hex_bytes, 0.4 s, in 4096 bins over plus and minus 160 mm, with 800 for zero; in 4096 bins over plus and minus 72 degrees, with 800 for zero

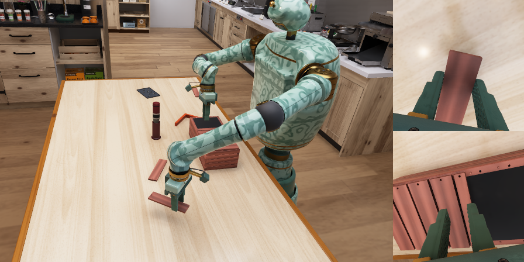R 91 645 1228, 3 98 -18, -23 18 96, 23. L -10 745 766, 0 100 0, -41 0 -91, 37. Base. Camera 1575, 4 51 86, 100 -7 0

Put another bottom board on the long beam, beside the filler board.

800800800800800800CA5800800800800800800B107FD8007BF
